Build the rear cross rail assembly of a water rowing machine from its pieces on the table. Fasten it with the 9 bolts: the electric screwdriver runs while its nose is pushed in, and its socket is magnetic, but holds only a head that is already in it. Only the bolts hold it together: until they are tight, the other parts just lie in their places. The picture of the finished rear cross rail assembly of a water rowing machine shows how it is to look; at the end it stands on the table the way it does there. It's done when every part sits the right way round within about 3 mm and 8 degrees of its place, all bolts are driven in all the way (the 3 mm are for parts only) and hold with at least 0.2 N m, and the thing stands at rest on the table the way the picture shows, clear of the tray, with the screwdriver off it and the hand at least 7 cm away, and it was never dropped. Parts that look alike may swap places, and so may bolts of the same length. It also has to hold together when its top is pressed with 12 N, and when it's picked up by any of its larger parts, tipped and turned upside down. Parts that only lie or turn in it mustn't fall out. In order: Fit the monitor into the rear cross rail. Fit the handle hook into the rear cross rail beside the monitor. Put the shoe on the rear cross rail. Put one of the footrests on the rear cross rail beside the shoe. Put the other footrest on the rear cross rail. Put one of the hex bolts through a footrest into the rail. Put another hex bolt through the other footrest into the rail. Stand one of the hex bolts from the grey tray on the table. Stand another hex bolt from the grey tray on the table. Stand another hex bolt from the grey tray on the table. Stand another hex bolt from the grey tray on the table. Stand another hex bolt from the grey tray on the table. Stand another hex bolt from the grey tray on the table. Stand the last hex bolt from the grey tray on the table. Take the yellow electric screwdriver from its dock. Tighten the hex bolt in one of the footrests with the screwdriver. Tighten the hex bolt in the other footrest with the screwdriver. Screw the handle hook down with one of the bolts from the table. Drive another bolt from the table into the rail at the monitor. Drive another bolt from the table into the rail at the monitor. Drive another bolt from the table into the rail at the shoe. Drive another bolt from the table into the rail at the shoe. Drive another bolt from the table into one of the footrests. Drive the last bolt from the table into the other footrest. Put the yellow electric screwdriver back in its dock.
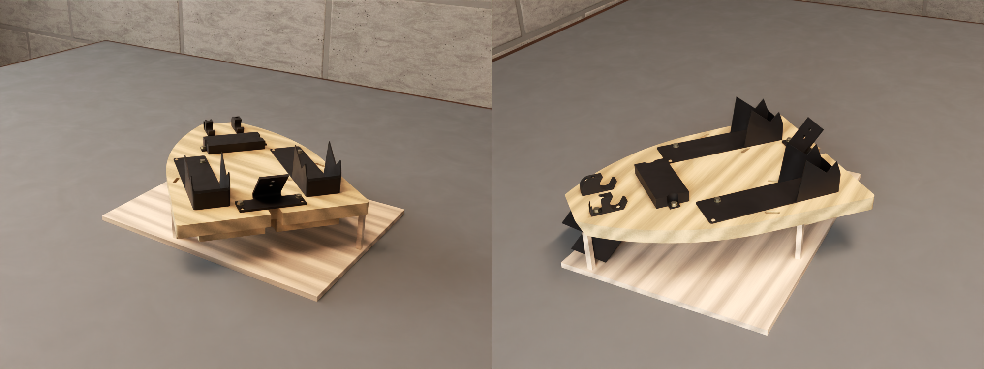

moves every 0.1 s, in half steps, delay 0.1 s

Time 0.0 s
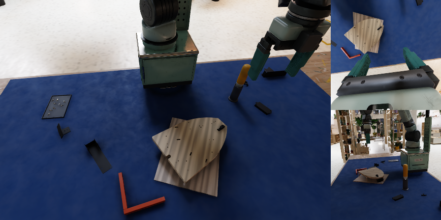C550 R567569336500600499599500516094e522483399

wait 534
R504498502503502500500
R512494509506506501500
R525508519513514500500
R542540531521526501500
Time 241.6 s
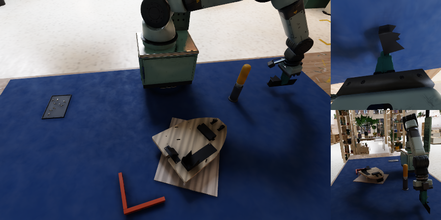C550 R653646414526597506485498599000e579534410

R459500405
R454498406
R450498404
R447498407
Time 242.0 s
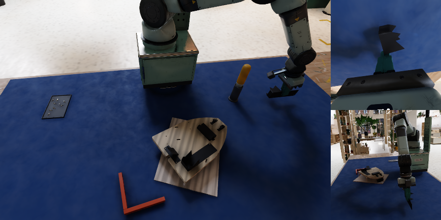C550 R644646396525597506485498599000e571531395

R444498409500498500500
R441500412
R438500411
R435500414
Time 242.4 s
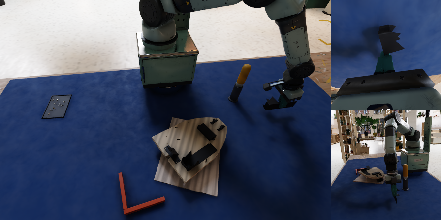C550 R632646377526597506484498599000e562529381

R430502418
R428508425
R438516437
R457526458
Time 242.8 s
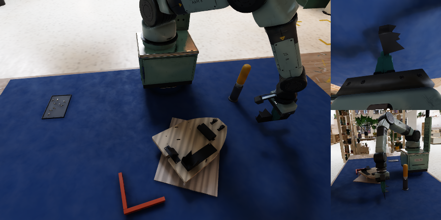C550 R617648360525597506484498599000e550529370

R477528477
R490520490
R498512497
R500508500
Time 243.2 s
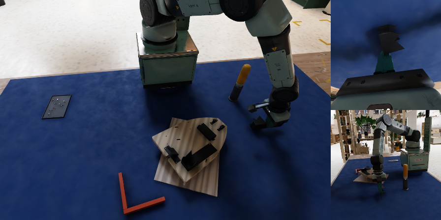C550 R614652357525597506484498599000e549532367

R501504502
hold
hold
hold
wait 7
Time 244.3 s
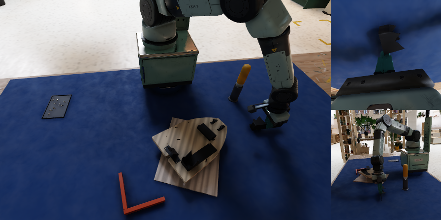C550 R614653358525597506484498599000e549532367

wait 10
R500502500
R502504499
R503506500
R501508502
R500508500
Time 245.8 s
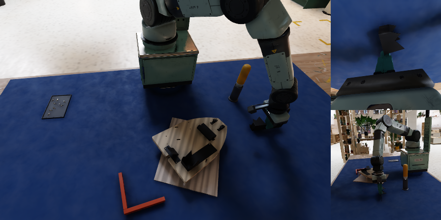C550 R614654358525597506484498599000e550533367

hold
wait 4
R500502500500500500514
hold
hold
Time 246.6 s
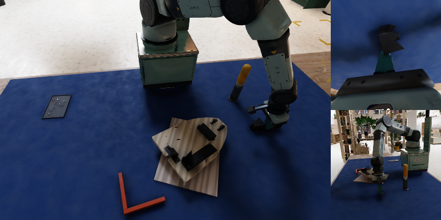C550 R614654358525597506484498599008e550533367

R500500500
hold
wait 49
R500498500
R500480500
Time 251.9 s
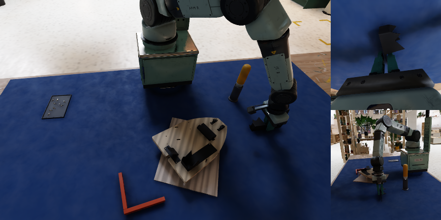C550 R614654358525597506484498599014e550533367

R498462501500500503500
R497450500498500520500
R497454500494498541500
R496466498492498557500
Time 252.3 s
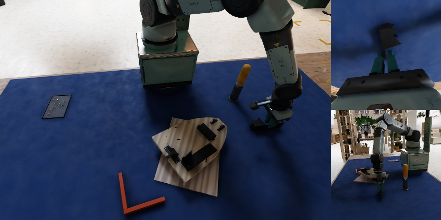C550 R614646357516599505484498599014e553528373

R493484498489498567500
R492494499489498573500
R494500499488498568500
R496512501491500553500
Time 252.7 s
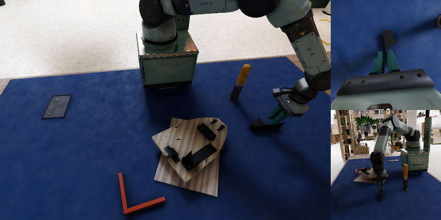C550 R612643357469595497484498599014e570543385

R497522502494500535500
R497518500496500518500
hold
hold
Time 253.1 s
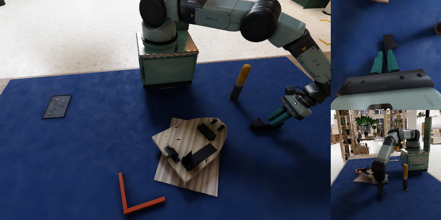C550 R612646357449586494485498599014e575558390

hold
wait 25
R498508501
R498520501502498499500
R497528500
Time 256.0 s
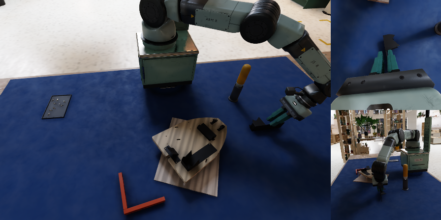C550 R612647357449586494485498599014e575559390

R499530498
R500526500499500498486
hold
R500502500500500500500
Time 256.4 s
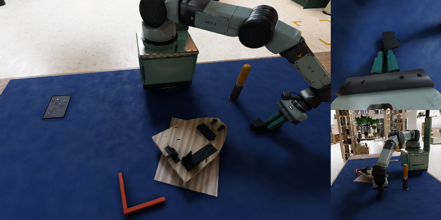C550 R611653357450586493484498599014e575562390

hold
hold
hold
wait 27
R500486500500498497500
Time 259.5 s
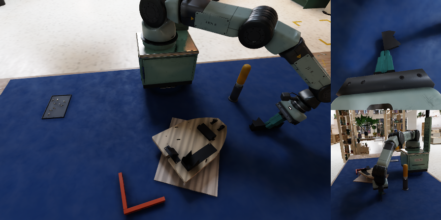C550 R611653357450586493484498599000e575562389

R500468497501498494500
R501456489505490478500
R498460481511480459500
R497466477516474446500
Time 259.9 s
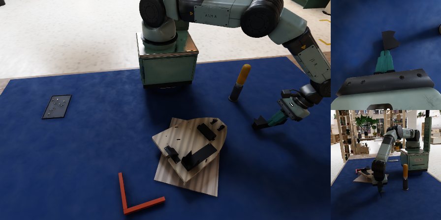C550 R611645355465593493476498597000e570544385

R498476478520472441500
R497482477526470439500
R497488480529470439500
R496490482533470441500
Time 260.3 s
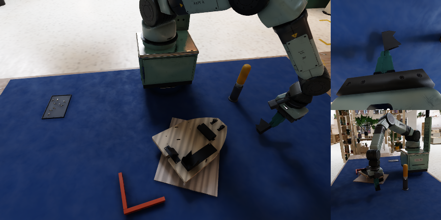C550 R611641350507599508454497589000e548529368

R496490482534470443500
R494490482538470445500
R489490483544468445500
R488490484546468448500
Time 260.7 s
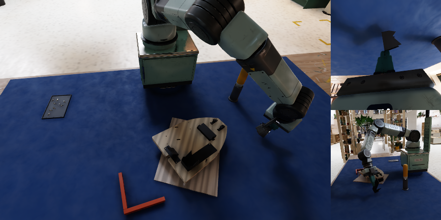C550 R609639348539584538433497575000e521546348

R484492482547470450500
R484502487542474459500
R487518490532482472500
R493524498519488485500
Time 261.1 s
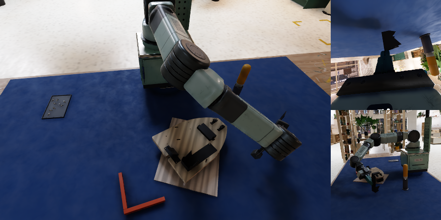C550 R606639344549555567420498560000e515572345

R497520500
R498512501
R500508500
R500506500
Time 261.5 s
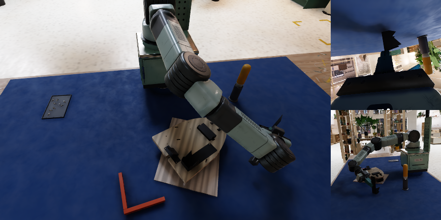C550 R606642344549552570419499558000e516577346

hold
hold
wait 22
R500500500502500499500
R502502499503500498500
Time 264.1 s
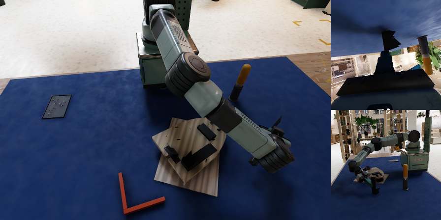C550 R606642344549552570419498558000e517577346

R503504500
R503506500
R500504500
hold
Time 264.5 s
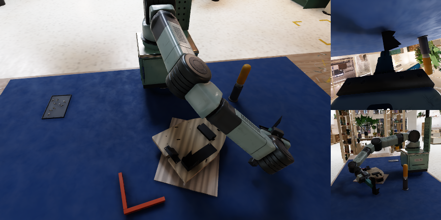C550 R606643344549551571419498558000e517579347

hold
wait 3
R500500500500500500514
hold
hold
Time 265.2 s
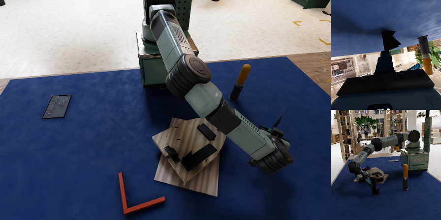C550 R606643344549551571419498558010e517579347

hold
hold
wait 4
Re507490499
hold
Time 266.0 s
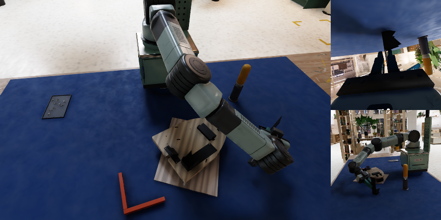C550 R606643345549551571419498558014e518578347

hold
hold
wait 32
R498498497
R490490485
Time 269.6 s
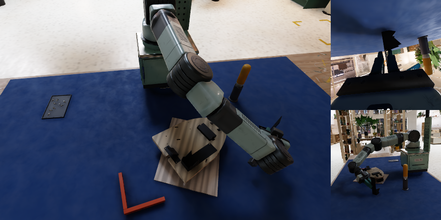C550 R606643344549551571419498558014e518578347

R483482475500504503503
R481478472499516511500
R481480476496530521505
R488486491492544532500
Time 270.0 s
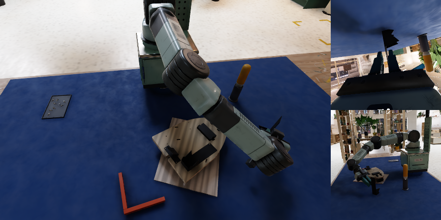C550 R602639339553556564426493567022e512570344

R496496508491550540505
R498502514491552543500
R497506515489552544505
R496506518486550544500
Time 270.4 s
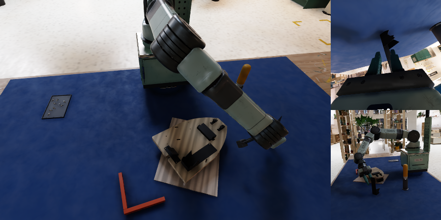C550 R602640341553576539460482590032e510547345

R496504518485550545506
R494504518485552542500
R494504518484554538506
R493504521484558535500
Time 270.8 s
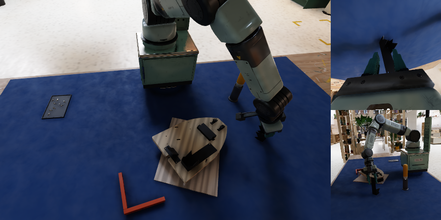C550 R600641345534594508509488599044e530524359

R495502522486560531505
R495504522490560526500
R494510525493558521503
R495518519496546514500
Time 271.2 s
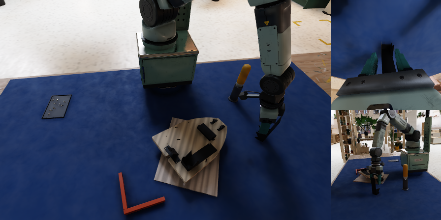C550 R599641349520598492546498589052e552515380

R497522512498530507500
R499516506500514503500
hold
hold
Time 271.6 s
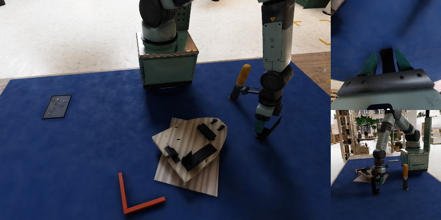C550 R598644351515598489558500581052e557517385

hold
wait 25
R498506501
R498524501502500503500
R497538502
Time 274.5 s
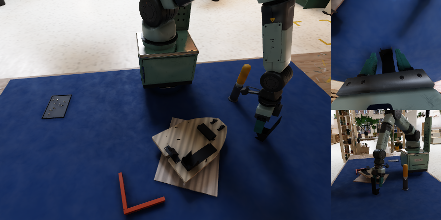C550 R598647351515598490558500582052e558518385

R498544501
R500538500500500500460
R500522500500500500460
R500506500500502500460
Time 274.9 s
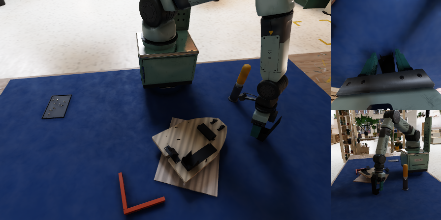C550 R598654351514599490558500582040e560524383

R500500500500502500490
R500500500500500500490
R500500500500500500490
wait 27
R500490500
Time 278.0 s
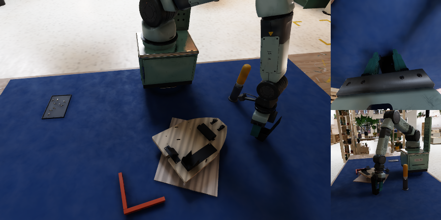C550 R598654351514599490558500581039e560524383

R500470500
R495446497501498502500
R488422494504494505500
R470416488509488511500
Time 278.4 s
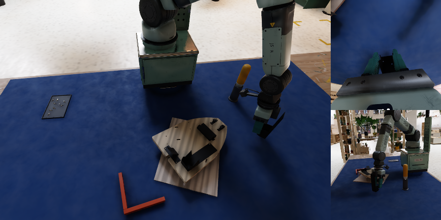C550 R596641351512599492556500583039e556516385

R447424478515480522500
R424442468519472531500
R407458463521464537500
R397474466521462542500
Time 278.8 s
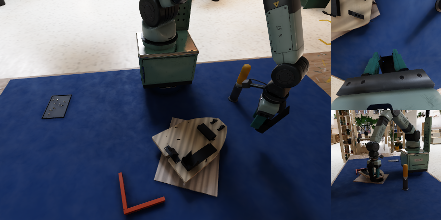C550 R582630345493600504540499592039e548510382

R393484467519460546500
R390492470514460547500
R384496472511460550500
R383496475508458552500
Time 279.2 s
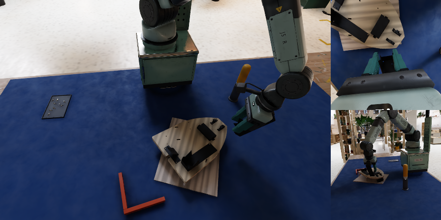C550 R559627339458591508513497599039e549514379

R380494477503456556500
R381492482498456555500
R386492488492456555500
R384490492489456557500
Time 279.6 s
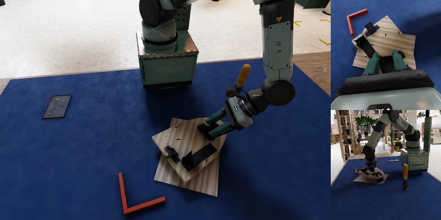C550 R534626335427568489482497598039e556519382

R389490495483456556500
R396496500478454553500e586570567
R401502507474454551500
R419512508477462541500
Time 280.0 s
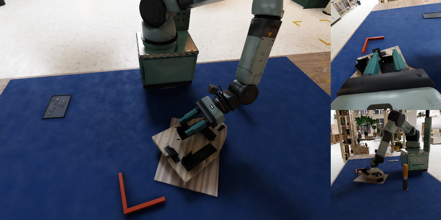C550 R509625335416528453450498587039e573533395

R451526506484476525500
R475530504491488512500
R491524502
R498514501
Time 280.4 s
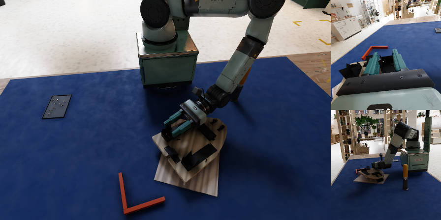C550 R505630336419518445444499583039e580549401

R500510500
R500506500
hold
hold
